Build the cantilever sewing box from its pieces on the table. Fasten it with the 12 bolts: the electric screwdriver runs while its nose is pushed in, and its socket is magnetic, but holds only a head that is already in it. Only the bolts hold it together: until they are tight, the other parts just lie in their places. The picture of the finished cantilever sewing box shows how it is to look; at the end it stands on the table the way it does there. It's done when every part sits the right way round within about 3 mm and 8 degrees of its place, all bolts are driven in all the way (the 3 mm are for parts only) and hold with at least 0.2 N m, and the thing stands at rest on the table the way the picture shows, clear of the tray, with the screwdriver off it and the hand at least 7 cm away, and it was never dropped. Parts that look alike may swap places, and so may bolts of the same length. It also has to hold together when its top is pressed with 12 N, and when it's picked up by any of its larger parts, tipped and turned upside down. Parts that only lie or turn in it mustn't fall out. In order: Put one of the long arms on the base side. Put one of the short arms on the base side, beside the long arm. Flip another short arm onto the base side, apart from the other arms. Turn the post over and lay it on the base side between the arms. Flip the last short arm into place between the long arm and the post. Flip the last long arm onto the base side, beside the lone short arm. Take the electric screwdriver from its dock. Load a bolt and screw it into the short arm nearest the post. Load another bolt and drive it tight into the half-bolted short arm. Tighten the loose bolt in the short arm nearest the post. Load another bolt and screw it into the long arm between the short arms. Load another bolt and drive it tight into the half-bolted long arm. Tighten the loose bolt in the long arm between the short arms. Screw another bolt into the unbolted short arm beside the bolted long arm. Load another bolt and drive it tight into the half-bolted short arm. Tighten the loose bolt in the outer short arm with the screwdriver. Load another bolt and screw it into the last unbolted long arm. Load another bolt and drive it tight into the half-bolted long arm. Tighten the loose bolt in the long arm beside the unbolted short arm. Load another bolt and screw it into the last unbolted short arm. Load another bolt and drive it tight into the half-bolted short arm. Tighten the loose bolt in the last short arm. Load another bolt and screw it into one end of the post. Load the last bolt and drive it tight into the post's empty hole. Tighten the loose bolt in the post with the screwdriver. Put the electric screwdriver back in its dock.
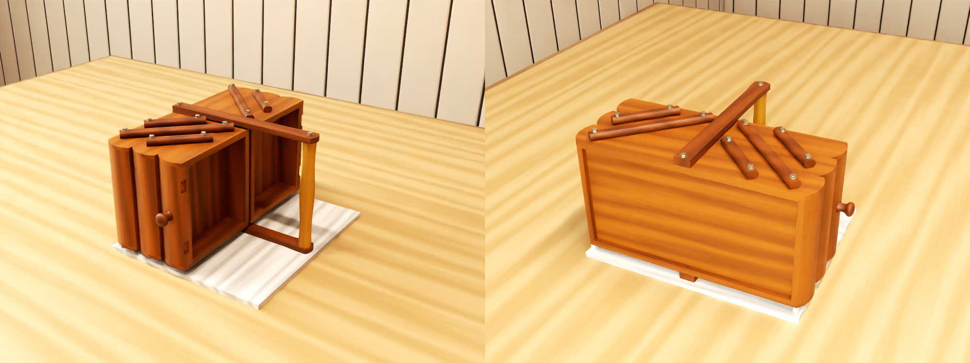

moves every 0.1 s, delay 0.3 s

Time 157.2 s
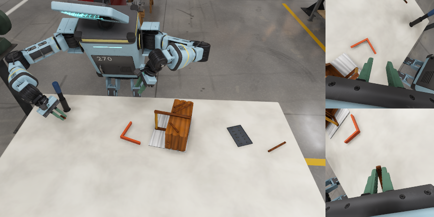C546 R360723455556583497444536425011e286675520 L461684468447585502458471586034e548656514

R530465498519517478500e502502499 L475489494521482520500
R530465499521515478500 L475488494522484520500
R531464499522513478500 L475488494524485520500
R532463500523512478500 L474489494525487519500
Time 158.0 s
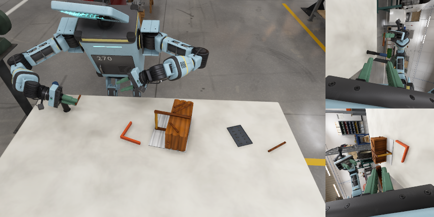C546 R386692454594534495466594494011e288679519 L439674462408539505463409519034e546664512

R535466499516502485500e524524485 L465488493526496518500e476540482
R530474499511501489500e522517486 L466490495518498513500e475534484
R524485499506501494500 L472494498e479521486
R515493499 L483497500501500502500
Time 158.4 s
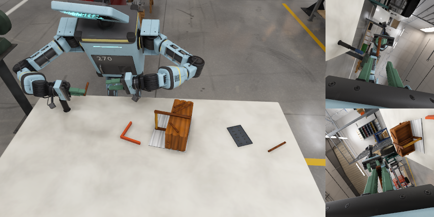C546 R402675453600507495494596527011e295686513 L425669459401510505489403477034e540675506

R507497500 L493500500
hold
hold
hold
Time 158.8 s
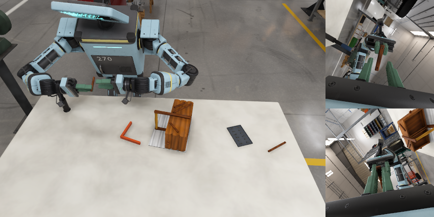C546 R411669453600500494502594535011e302690508 L415666458400501505498406466034e531685500

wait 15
L499500500500500500496
L495500500
L490500501501500499496e492503495
L487499501501500499496
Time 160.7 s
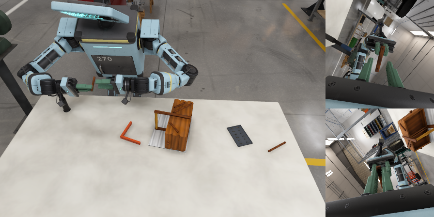C546 R411669453600500494502594535011e302689508 L415667458400501505498406466034e531685499

L487499501501501500496
L493500500500500500496
L498500500500500500500
hold
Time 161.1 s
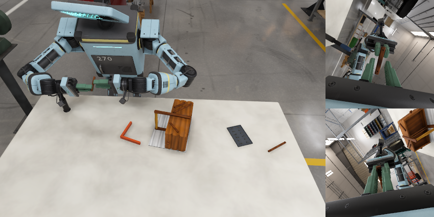C546 R411669453600500494502594535011e302689508 L412666458400501505497406466026e528686498

hold
L500500500500500500496
hold
L500500500500500500496
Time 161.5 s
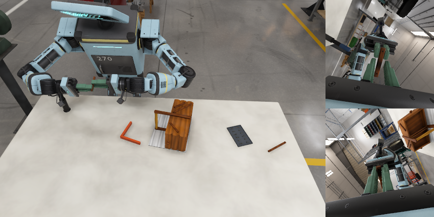C546 R411669453600500494502594535011e302689508 L410666458400501506497406465022e527686497

hold
L500500500500500500496
hold
L500500500500500500497
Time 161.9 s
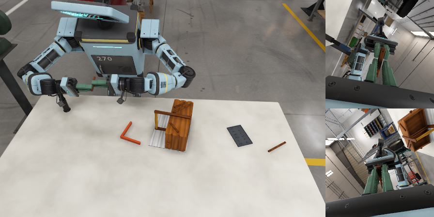C546 R411669453600500494502594535011e302689508 L410666458400501506497406465014e527686497

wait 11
R500501500500499500516
hold
R500500500500500500500
hold
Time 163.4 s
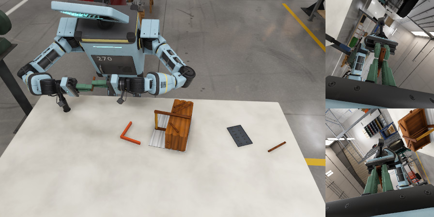C546 R411669453600500494502594535011e302689508 L410667459400501506497406465011e527686497

hold
hold
hold
hold
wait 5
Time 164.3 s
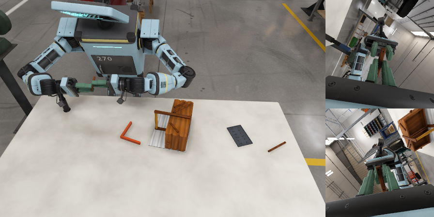C546 R411669453600500494502594535027e302690508 L410666459400501506497406465011e527686497

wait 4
R499500500
R493501501 L508500500
R483502502500500501500 L517502500
R473505506500500506500 L528506501504500497500
R465509510500500512500 L537510502508500492500
R459513514501500520500 L543515504512499487500
R455518517502500526500 L547519507516498484500
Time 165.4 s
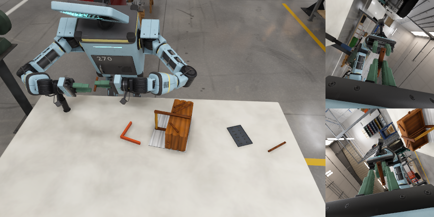C546 R406669453600501494501594535027e300690509 L415667458400502506496407464011e529686498

R455519519502500530500 L549521507520496481500
R455520519502499533500 L548523506522494479500
R456520518502499534500 L547522506522492478500
R457520517502500534500 L547522506522490477500
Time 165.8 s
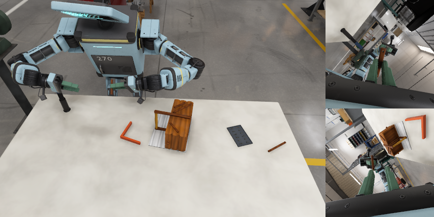C546 R388676460594532494472589536027e288679518 L434674460402521505480418446011e541680508

R457518518502500534500e495475507 L546522505521488476500
R455517518502499534500 L544522505520487476500
R453517519502499534500 L543521505519485477500
R452518519502500534500 L544522505518483477500
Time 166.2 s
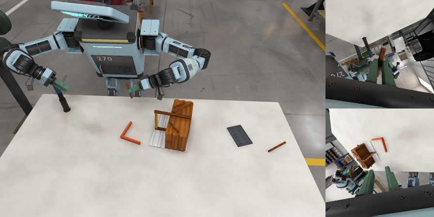C546 R369684468568573496433564539027e282667525 L455684463414550504467450420011e550670518

R453515519501500530500 L544521505516481477500
R456513519501499525500 L545520505515480477500
R464510516501499519500 L545520505513479477500
R474508511501499513500 L546521504511478477500
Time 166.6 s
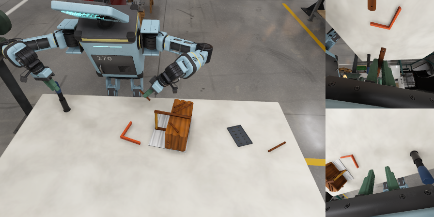C546 R348692476525597498411524540027e280659528 L474693465435576504477485404011e554665524

R486505506501499507500 L548522505509477478500
R495502503501500502500 L550522505507477478500
R500500501 L550524505505478479500
L549524505503479481500
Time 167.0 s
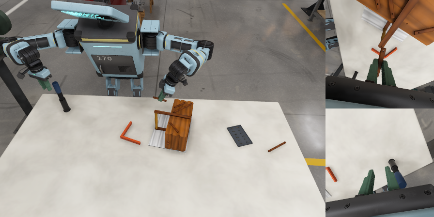C546 R334696482501600499408501539027e278659532 L494702467462593502509506401011e556663529

L545525506502482484500
L539525506501486487500
L528523504500491492500
L517520503499496496500
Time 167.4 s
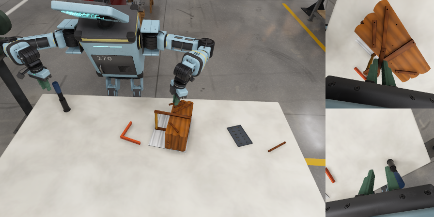C546 R334696483500600500408500540027e278659533 L516712469490600501542505410011e558663535

L508512501
L503504500
hold
hold
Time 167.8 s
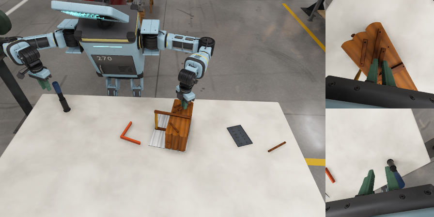C546 R334696483500600500408500539027e278659533 L526722471501600500553500415011e560665540

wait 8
L501501499
L503502497500500501500
L503503496
L503503496
L503503497
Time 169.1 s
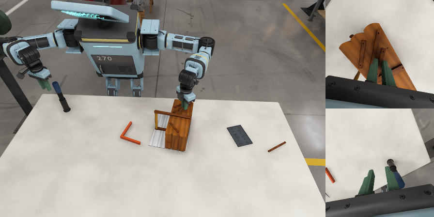C546 R334696483500600500408500539027e278659533 L527722471500600500552500415011e560665540

L503503498
L503504498
L502505498
L500505499
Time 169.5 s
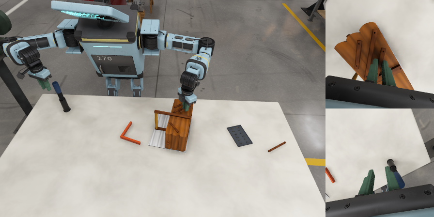C546 R334696483500600500408500539027e278659533 L528724469500600500552500415011e560665540

L499504500
L500503500
L500502500
L500502500
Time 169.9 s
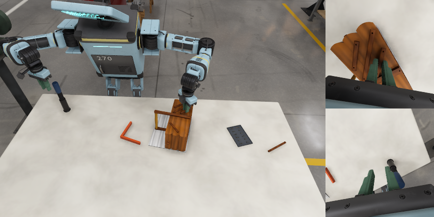C546 R334696483500600500408500539027e278659533 L529726468500600500552500415011e560665539

L500503500
hold
L500500500
hold
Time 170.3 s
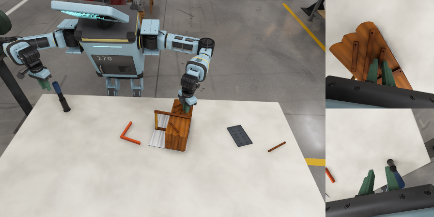C546 R334696483500600500408500539027e278659533 L529727468500600500552500415011e560666539

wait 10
L500500500500500500506
hold
hold
L500500501
hold
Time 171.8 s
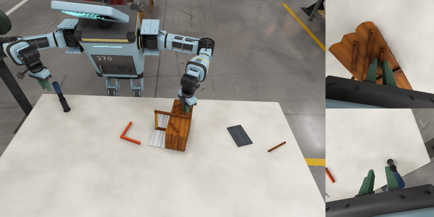C546 R334696483500600500408500539027e278659533 L529727468500600500552500415017e559666539

L500500500
hold
hold
hold
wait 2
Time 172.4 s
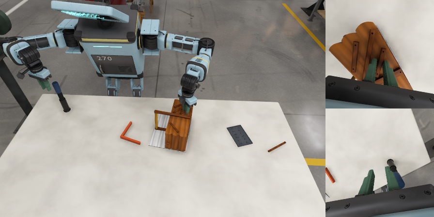C546 R334696483500600500408500539027e278659533 L529727469500600500552500415017e560666539

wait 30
L500498500
L500492500
L500486500
L498483500
L494480501500502500500
L485477502500508500500
L477475503500516500500
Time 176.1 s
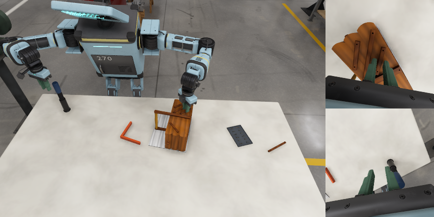C546 R334696483500600500408500539027e278659533 L529724469500600500552500415017e560665540

L469476504500524500500
L466478505500529500500
L466480505500530499500
L467481505501530500500
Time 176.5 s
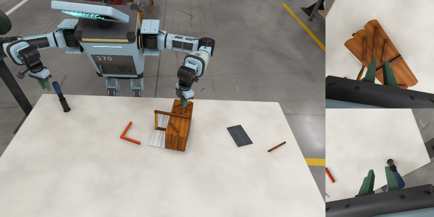C546 R334696483500600500408500539027e278659533 L523714469500600500541500409017e559664538

L466482505501531500500
L465482505500530500500e490494478
L465484505500526500500
L469486504500521500500
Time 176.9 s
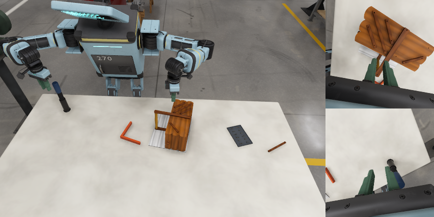C546 R334696483500600500408500539027e278659533 L508705472500600500498500400017e557663530

L475489503500515500500
L483491502500509500500
L491496501
hold
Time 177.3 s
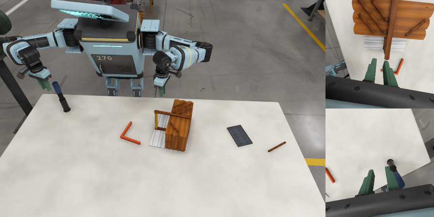C546 R334696483500600500408500539027e278658533 L494698474501600500460500408017e552661521

hold
hold
hold
hold
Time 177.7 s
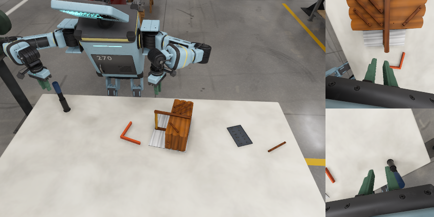C546 R334696483500600500408500539027e278658533 L489696474501600499452500412017e550661517

B500501500
B500504500
B500507500
B500510500
B500512500
B500515500
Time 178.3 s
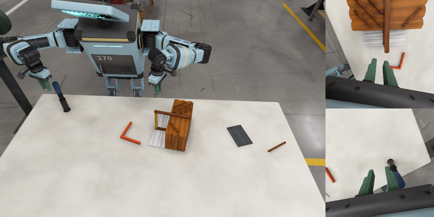C546 R335696483500600500408500539027e278658533 L490696474501600500453500412017e550661517

B500517500
B500520500
B500523500
B500525500
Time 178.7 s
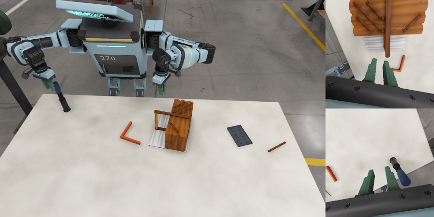C546 R341696482500600500408500539027e284658533 L495696474501600500453500412017e556661517

B500527500
B500529500
B500531500
B500533501
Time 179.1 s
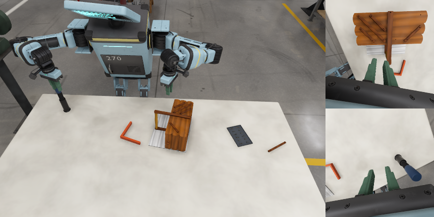C546 R351696482500600500408500539027e293658532 L506696473501600500453500412017e565661516

B500534501
B500536500
B500537500
B500538500
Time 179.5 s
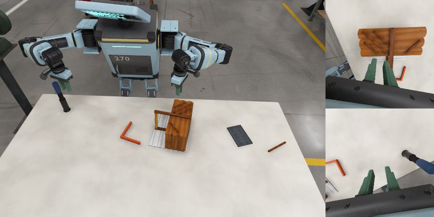C546 R365696481500600500408500539027e307658531 L520696473501600500453500412017e579661516

B500539500
B500539500
B500540500
B500540500
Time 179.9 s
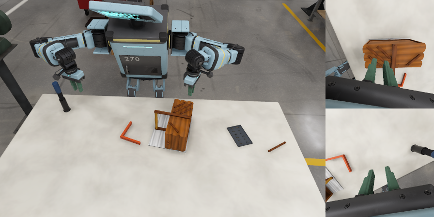C546 R381696480500600500408500539027e322658530 L536696472501600500453500412017e594661515

B500540500
B500539500
B500539500
B500539500
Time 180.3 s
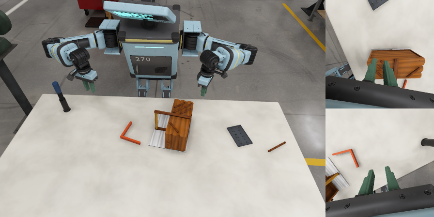C546 R398696479500600500408500539027e340658529 L553696471501600500453500412017e612661514

B500538501
B500537501
B500535500
B500534500
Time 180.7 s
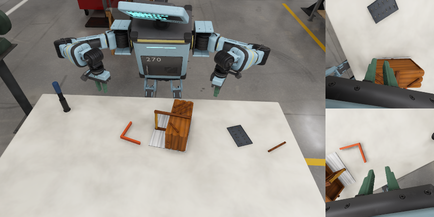C546 R415696478500600500408500539027e357658528 L570696470501600500453500412017e629661513

B500532500
B500531500
B500529500
B500527500
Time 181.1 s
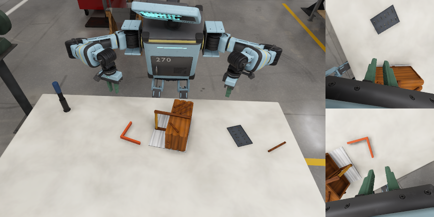C546 R431696477500600500408500539027e372658527 L585696469501600500453500412017e644661512

B500524500
B500522500
B500520500
B500517500
